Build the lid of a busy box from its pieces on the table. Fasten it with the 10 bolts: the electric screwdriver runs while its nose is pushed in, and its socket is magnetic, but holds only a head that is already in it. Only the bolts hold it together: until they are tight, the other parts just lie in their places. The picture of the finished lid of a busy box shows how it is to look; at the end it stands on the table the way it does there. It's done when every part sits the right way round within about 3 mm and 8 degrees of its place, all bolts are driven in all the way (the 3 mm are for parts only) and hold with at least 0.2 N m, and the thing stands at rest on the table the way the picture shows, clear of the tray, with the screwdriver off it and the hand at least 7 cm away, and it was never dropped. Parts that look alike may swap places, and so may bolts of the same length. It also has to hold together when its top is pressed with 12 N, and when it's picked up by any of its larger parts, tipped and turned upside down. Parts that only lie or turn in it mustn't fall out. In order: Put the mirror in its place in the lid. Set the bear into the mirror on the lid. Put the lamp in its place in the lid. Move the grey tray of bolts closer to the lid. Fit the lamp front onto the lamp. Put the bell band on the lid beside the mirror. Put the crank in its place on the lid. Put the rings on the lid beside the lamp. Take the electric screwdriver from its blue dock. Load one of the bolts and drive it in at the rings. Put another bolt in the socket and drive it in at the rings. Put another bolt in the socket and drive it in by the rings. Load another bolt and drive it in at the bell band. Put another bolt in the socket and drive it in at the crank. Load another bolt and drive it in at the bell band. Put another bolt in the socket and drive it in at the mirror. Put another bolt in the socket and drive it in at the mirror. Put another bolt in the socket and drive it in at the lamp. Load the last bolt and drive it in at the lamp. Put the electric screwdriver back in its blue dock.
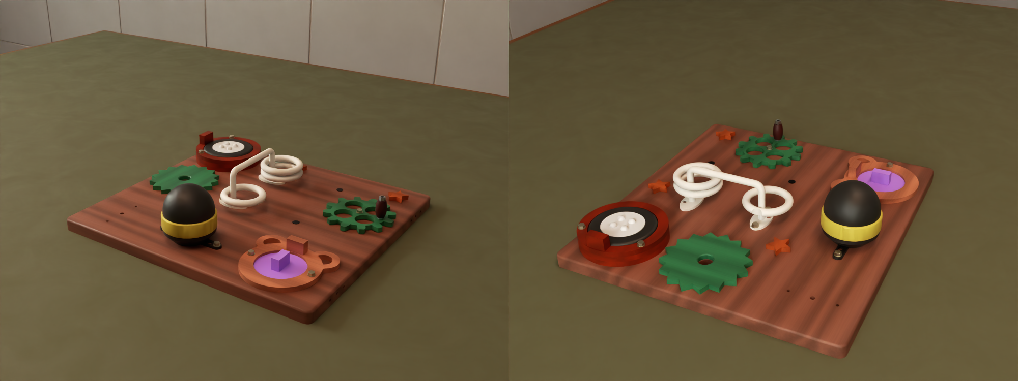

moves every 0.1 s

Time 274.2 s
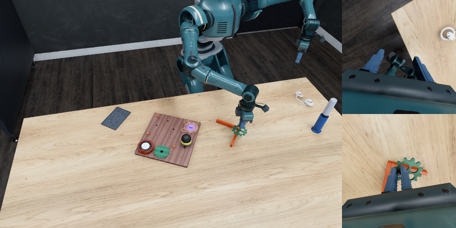C546 R584748468497600504496503400010e519685510 L687729583501600503450503413070e695658655

B494485441
R500500500500500501500 B495487451
B497492465
B499496482
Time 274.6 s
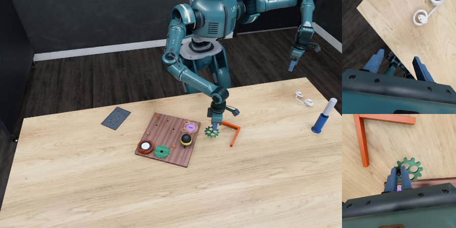C546 R554749466497600504480504402010e496685517 L673729563502600502438503422070e692658634

hold
hold
hold
R500500500
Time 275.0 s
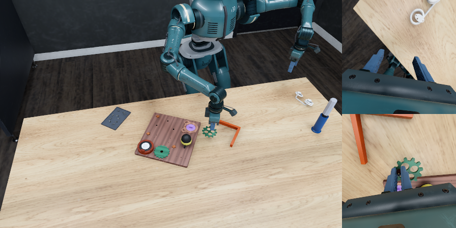C546 R553748466497600504480503402010e496685517 L672729562502600502437503422070e692658633

hold
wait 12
R499496501
R496492502500499500500
R487490507500497500500
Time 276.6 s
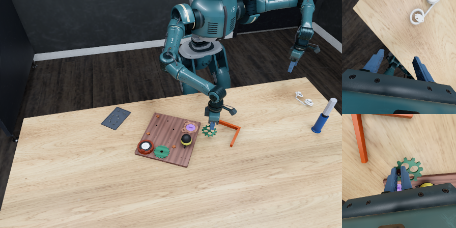C546 R552747466497600504480503402010e494684517 L672729562502600502437503422070e691658633

R477491513500495500500
R467493519500493500500
R459496523501491500500
R455498524501490500500
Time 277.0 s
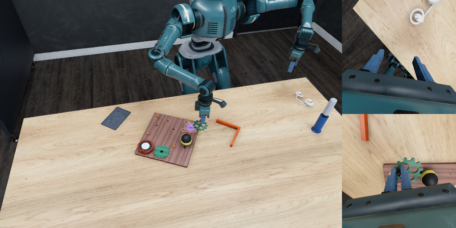C546 R538744474497600503491503400010e478682522 L672729562502600502437503422070e691658633

R455499525501490500500
R454499527501490500500
R453500527501490500500
R453501527501490500500
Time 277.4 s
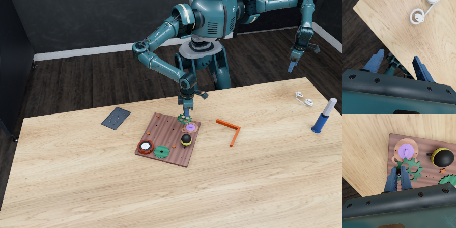C546 R518743486496600503506503400010e459680534 L672729562502600502437503422070e691658633

R453502526500490500500
R461507521500492500500
R470515517501494500500
R482522510501496500500
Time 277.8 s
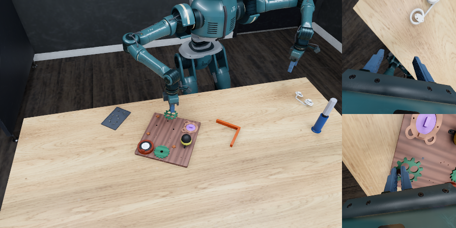C546 R501747496496600503518503402010e447676547 L672729562502600502437503422070e691658633

R491525504500498500500
R496520501
R499513500
R500507499
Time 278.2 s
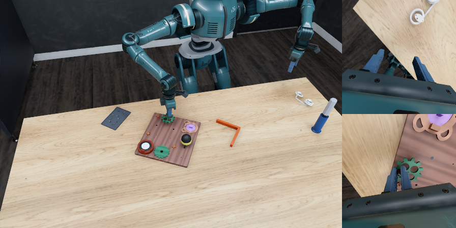C546 R498755497496600503520503402010e446677548 L672729562502600502437503422070e691658633

hold
hold
hold
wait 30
R500500500500499500500
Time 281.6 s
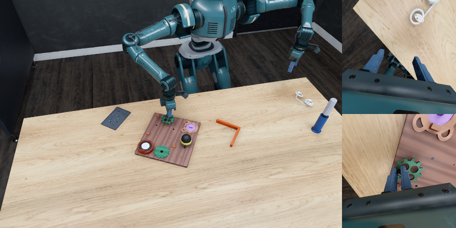C546 R498756497496600503520503402010e447677548 L672729562502600502437503422070e691658633

R500501499500498499500
R499502499500497499500
R499503500500497499500
R499504501500497499500
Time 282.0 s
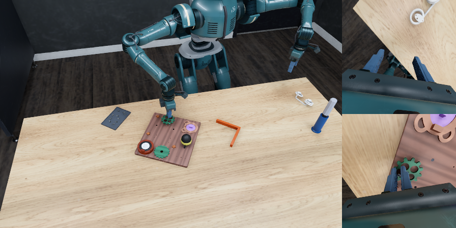C546 R498757497498600503524503403010e447678548 L672729562502600502437503422070e691658633

R499505501
R499505500
R500503499
R500502499
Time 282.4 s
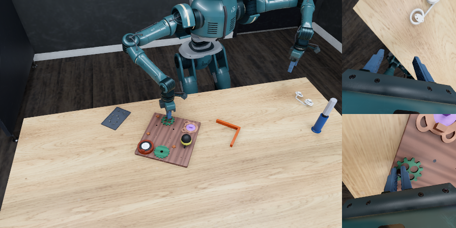C546 R498758497498600503525503403010e447678548 L672729562502600502437503422070e691658633

hold
hold
hold
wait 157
R500500499500500500515 L501501498500498500494
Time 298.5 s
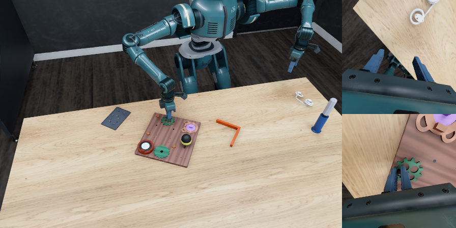C546 R498759497498600503525503403010e447678548 L672729562502600502437503422070e691658633

R500500499500500500511 L503503495500495500500
R500499500 L507506488500489500500
R500496500 L513509480500481500500
R500490500 L516512474500475500500
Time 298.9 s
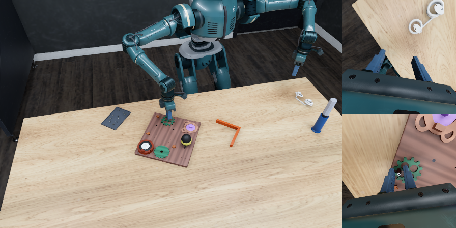C546 R498757497498600502525503403021e447678548 L676732556501600503456503410064e691658628

R500483500 L517515469500471500500
R500479500 L519516466500468500500
R500479500 L520515465500468500500e491503465
R500482500 L521515465499468500500
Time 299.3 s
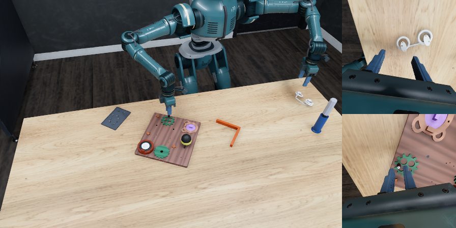C546 R498749497498600502525503403021e445676549 L683738543499600504496504400064e688659613

R500488500 L521515467499468499500
R500494500 L519516471500470499500
L515516474500475500500
L510514481499482500500
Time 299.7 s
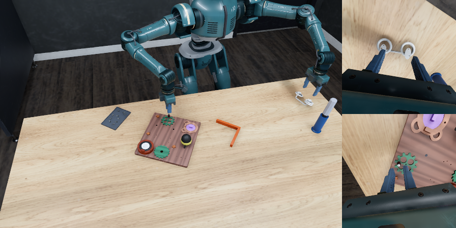C546 R498746497498600503525503403021e445675549 L691746528498600503542504409064e682665599

L506510488499489499500
L503506494499495499500
hold
hold
hold
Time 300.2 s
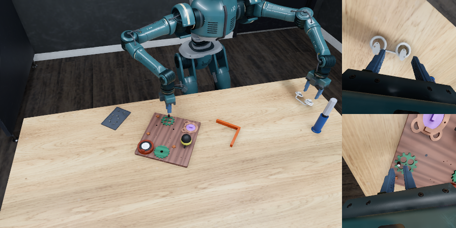C546 R498746497498600503525503403021e445675549 L692748526499600502548503412064e680667596

hold
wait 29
L501502497
L502504495500501500500
L502510494500502499500
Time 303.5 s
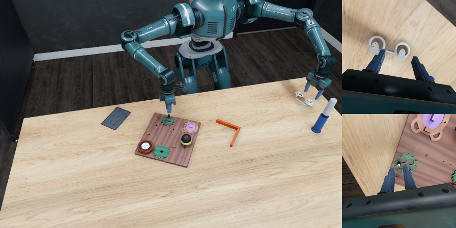C546 R498746497498600503525503403021e445675549 L693749525499600502548503412064e680668594

L502516494500502499500
L501521494500501499500
L501523496
L501521498
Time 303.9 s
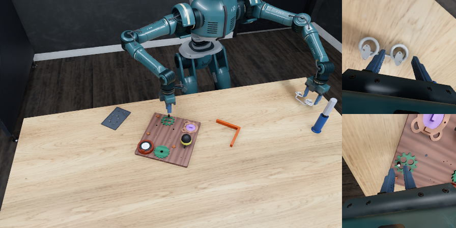C546 R498746497498600503525503403021e445675549 L693756522500600502546502411064e677674591

L500517499
L500511500
L500506501
hold
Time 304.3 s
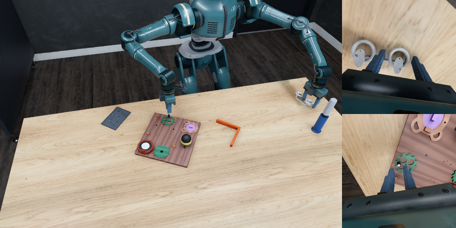C546 R498746497498600503525503403021e445675549 L693763522500600502546502411064e676677589

hold
L500499500500500500460
L500499500500500500460
L500500500500500500460
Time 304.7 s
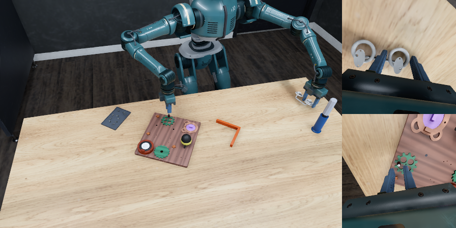C546 R498746497498600503525503403021e445675549 L693763522500600502546502411052e676677589

L501500500500500500460
L501500500500500500490
L500500500500500500490
L499500500500500500490
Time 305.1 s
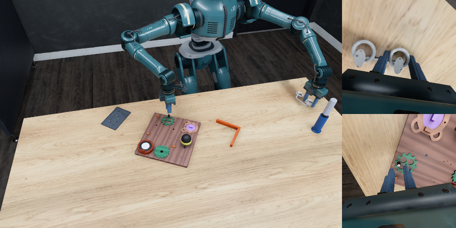C546 R498746497498600503525503403021e445675549 L694763522500600502546502411047e676677589

hold
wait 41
R501499500500500500505
R505497502500500498500 L500497500
R511494504501499495500 L500492500
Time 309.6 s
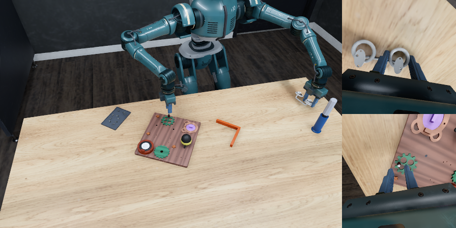C546 R499746497499600503525503403026e445675550 L693762522500600502546502411047e676677590

R520489507502497491497 L498483500
R529483510502496487500 L495476501501500502500
R538478514502495483500 L485473500501499506500
R544475516502495480500 L474475500502498511500
